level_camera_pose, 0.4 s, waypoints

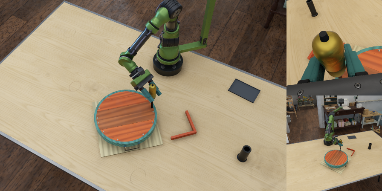R 47 1272 865, 62 50 -61, -70 0 -72, 40. Camera 1468, 0 83 56, 100 1 0
R512818466562550439430500428040

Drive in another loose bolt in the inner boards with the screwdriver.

R512814465562550440430500428000
